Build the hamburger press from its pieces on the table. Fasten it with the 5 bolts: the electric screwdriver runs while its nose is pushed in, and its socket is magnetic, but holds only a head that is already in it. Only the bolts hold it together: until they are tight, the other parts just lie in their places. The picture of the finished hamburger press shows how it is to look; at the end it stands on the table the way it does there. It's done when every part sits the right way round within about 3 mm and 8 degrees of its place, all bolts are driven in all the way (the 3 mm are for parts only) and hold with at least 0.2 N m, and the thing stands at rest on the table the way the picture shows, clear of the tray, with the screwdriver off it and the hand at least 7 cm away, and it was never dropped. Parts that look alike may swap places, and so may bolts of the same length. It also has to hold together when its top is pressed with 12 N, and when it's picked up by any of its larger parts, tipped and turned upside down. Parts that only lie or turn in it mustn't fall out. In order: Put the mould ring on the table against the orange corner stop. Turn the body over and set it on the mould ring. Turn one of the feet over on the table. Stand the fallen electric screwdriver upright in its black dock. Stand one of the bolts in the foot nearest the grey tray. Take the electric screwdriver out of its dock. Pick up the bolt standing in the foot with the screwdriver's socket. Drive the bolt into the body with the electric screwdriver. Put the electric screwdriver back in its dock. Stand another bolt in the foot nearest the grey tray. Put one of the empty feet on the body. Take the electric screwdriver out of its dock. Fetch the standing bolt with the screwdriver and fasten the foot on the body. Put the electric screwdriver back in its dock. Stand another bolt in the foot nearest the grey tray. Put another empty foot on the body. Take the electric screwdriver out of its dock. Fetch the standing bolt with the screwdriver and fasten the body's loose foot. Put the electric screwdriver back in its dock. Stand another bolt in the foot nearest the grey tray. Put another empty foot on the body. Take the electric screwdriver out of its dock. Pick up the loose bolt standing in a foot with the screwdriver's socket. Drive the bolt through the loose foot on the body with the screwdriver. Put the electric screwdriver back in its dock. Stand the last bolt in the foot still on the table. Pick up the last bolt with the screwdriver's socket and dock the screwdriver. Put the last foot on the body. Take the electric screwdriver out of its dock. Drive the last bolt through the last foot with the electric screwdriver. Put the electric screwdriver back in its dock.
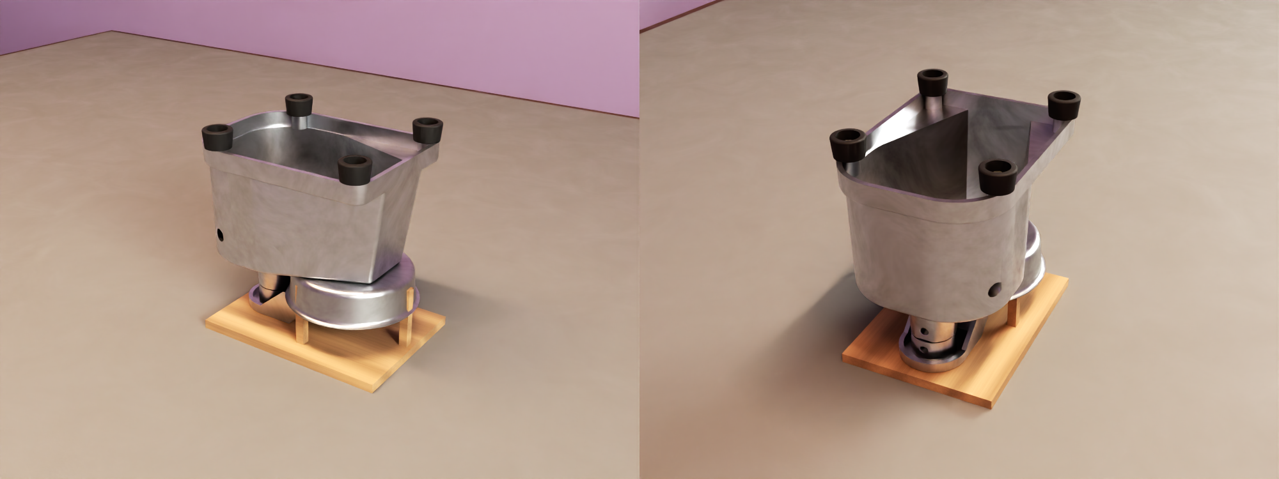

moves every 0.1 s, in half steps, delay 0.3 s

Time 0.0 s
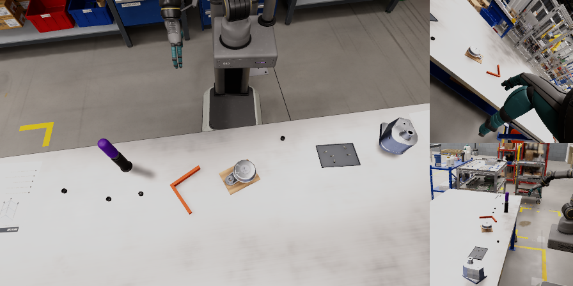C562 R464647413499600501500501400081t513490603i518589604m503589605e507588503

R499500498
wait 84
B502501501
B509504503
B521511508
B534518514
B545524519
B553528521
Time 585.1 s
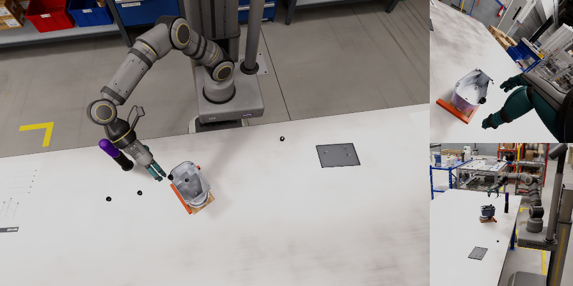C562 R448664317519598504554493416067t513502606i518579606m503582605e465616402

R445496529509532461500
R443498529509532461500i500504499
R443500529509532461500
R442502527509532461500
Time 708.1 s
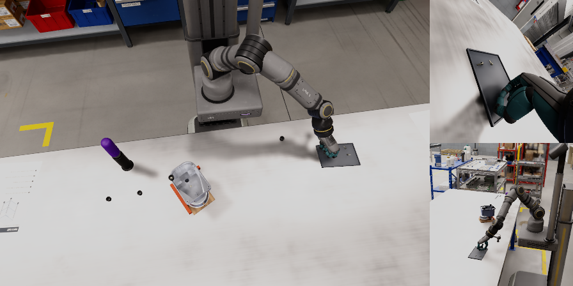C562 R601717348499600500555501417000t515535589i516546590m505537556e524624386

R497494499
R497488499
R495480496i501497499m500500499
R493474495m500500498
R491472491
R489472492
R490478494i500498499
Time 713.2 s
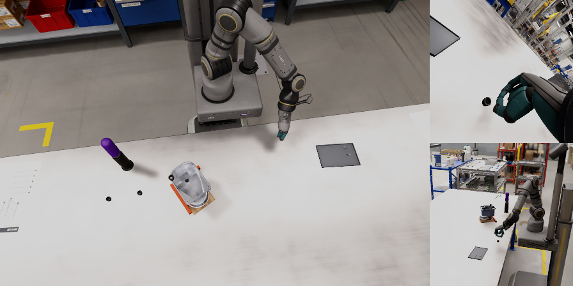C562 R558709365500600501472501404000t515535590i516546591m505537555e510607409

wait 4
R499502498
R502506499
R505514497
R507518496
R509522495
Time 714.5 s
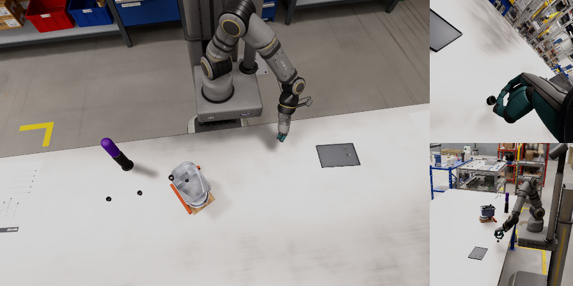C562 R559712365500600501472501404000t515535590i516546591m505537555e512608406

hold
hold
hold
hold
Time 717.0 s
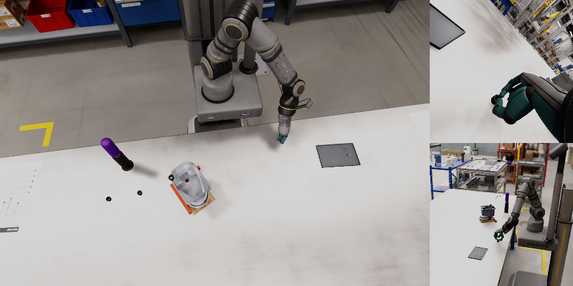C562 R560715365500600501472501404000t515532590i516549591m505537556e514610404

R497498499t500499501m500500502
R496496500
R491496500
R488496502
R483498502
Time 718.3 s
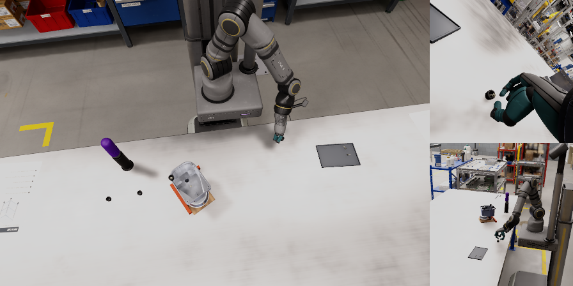C562 R556714366500600501472501404005t515527591i515552592m505537562e512608407

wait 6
Rt500502500i500499500
R497500499t500505500i500495500
hold
Rt499504500i500495500
Rt500503500i501495500
Rt500503500i501495500
Rt500503499i501496499
R500500500t500504499i500497499
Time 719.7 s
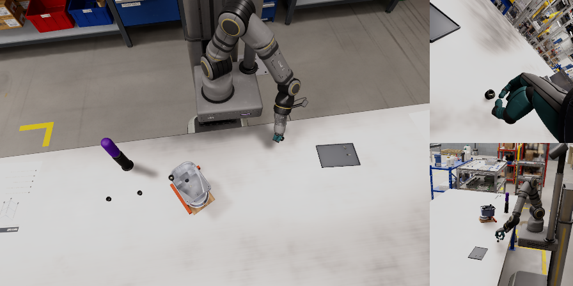C562 R556714366500600501472501404000t515531591i515547592m505537562e512608407

R504498498t500503498i500496498
R506500499t502510494i502489493m500500498
R508500498t503518487i504483486m500500497
R507500496t504522483i505480482
R507500496m500500497
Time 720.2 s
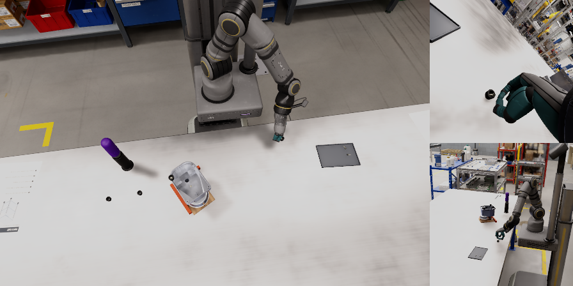C562 R556714366500600501472501404000t515534591i516543592m505537562e512608406

R506498494m500500497
R507498496i505480482
R505494497m500500497
R502490499
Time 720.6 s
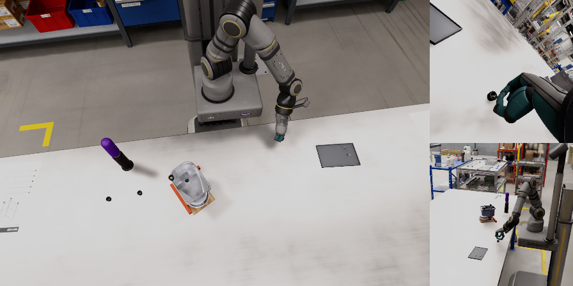C562 R557714366500600501472501404000t515535590i516542591m506537559e513609406

R494484501t504521484i505481483m500500498
R488480502i505482484m500500498
R486482503t504520485m500501498
R486484503
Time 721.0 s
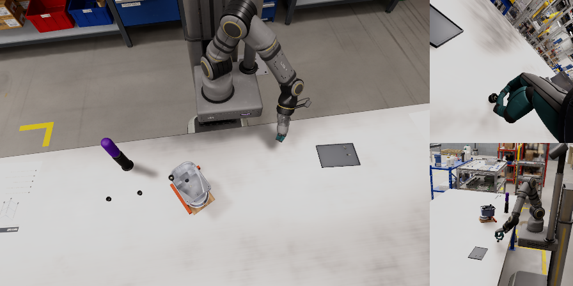C562 R558714366500600501472501404000t515535590i516542591m506537556e513609405

hold
hold
hold
hold
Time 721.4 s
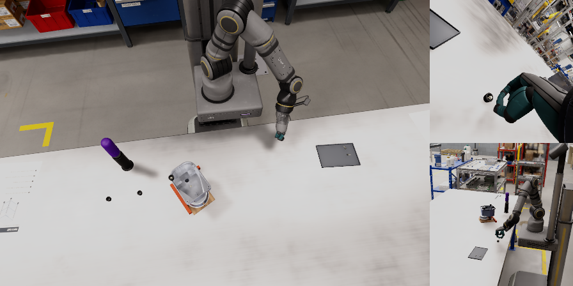C562 R557711366500600501472501404000t514535590i516542591m506537553e511607408

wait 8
Rt503518487i504484487
Rt503515493i502489495m500499503
Rt501502507i499503509m499497517
Rt499477515i499528516m498518544
Rt497461512i503543511m497545548
Rt498461506m499552534
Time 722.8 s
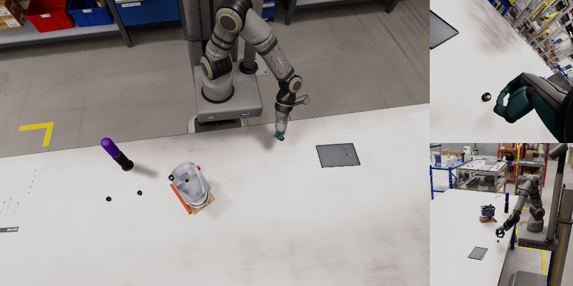C562 R556710366500600501472501404000t514535591i516542592m506537554e510607409

Rt499471498i505523497m502536511
Rm502517500
Rm502508499
hold
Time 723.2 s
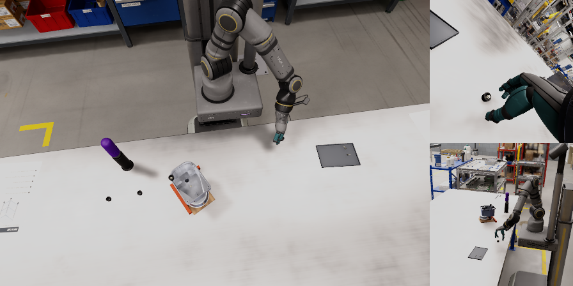C562 R556710366500600501472501404059t512504606i517580607m503571605e510607409

hold
hold
hold
hold
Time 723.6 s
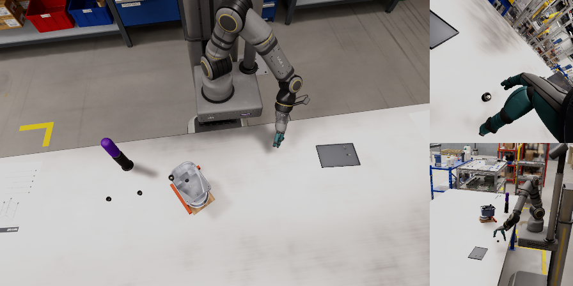C562 R556710366500600501472501404081t512490603i520589604m505589605e510607409

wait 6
R492492498
R478480494502504499500
R454468486506512499500t500509501i500494501m500496500
R421466479513524500500t500515501i500488501m500490500
R395472475520534498500t500516501i500487501m500488500
R378480473521540498500t500513500i500489500m500488500
R376486472523542497500t500513500i500490500m500488500
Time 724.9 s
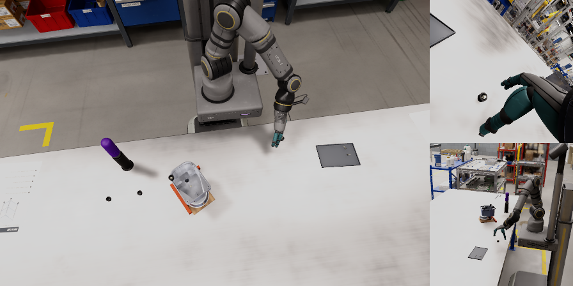C562 R554708366500600502470502405081t512491603i520587605m506589605e508606412

R378492473522544495500t500508500i500490500m500488500
R380496472522544495500t500507500i500490500m500488500
R377498471519544494500t500504500i500496500m500495500
R371498467517544493500t500503500i500496500m500495500
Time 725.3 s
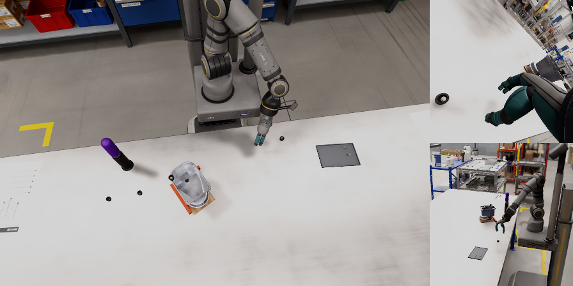C562 R536704362503599512452512413052t512509604i520572606m506574605e502604421

R369496464514546492500t501507499i500495499m500497499
R369496459511546492500t502519495i499489497m499490497
R370496457509544491500t503529490i499484496m499486495
R371496451505542493500t499495501i500503501m500501501
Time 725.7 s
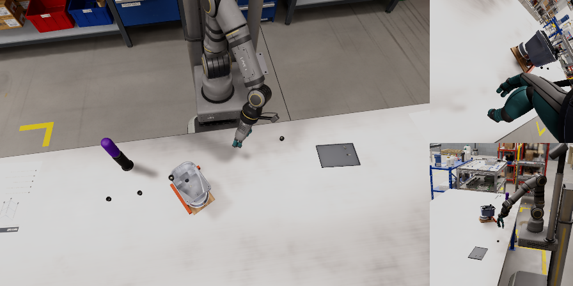C562 R517704358510597522434523429036t512516604i520564606m506564605e499604422

R371496447502540495500i501508502
R372496444498536496500t498481505
R371496442496534497500
R368498442493530499500
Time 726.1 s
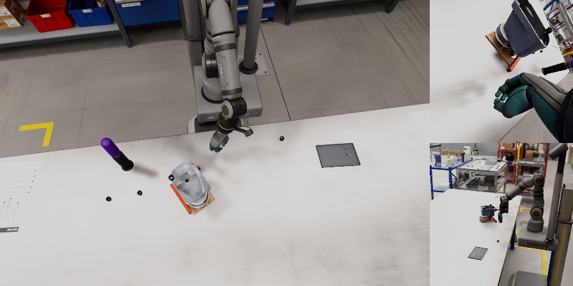C562 R497703352521595524420531449004t514536599i519552603m505553602e497604419

R370500441492526502500
R373500441491524505500
R375500440490520507500
R377498441490518510500
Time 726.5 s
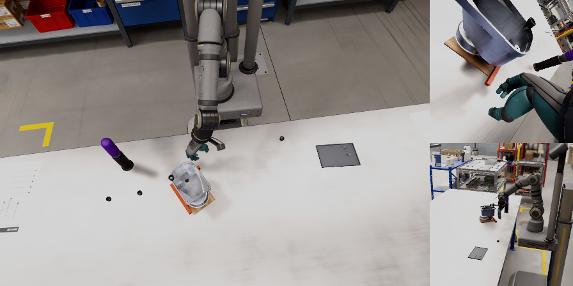C562 R477703343528594518412532465031t512518604i520561605m505561605e494605410

R376496442489514513500e461526448
R375494445489512513500
R376494444490508515500
R377496441491506516500
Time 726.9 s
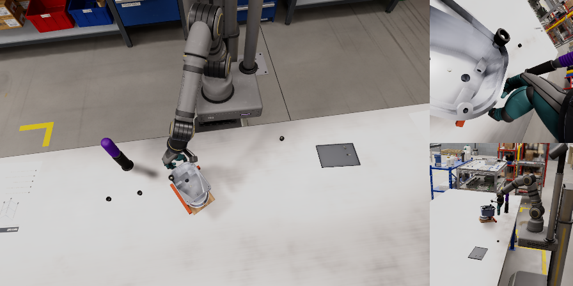C562 R457703334527596510408529475032t512517604i520562605m505561605e490609400

R379498440492504518500
R380500442493502520500
R377502446494500519500
R376504447495498521500
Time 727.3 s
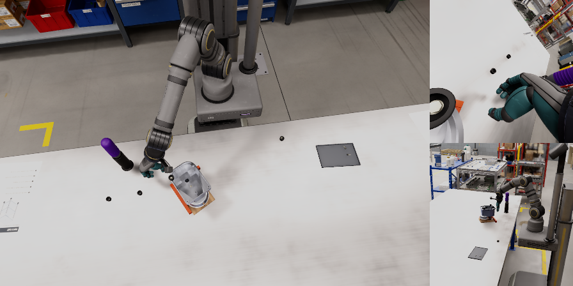C562 R436702325521598504404521479032t512517604i520562605m505561605e483613392

R374504448497496520500
R379506449499494519500
R390510453500494516500
R406518457499496512500
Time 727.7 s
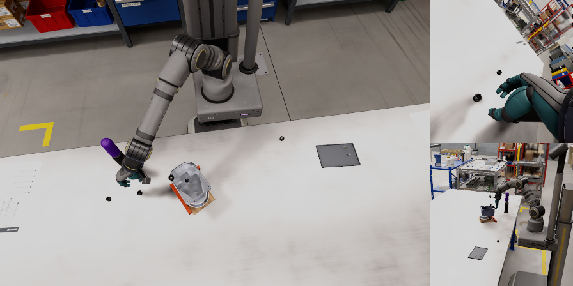C562 R416702316511599501403511480032t512517604i520562605m505561605e476622384

R432528466
R455530476
R477522487
hold
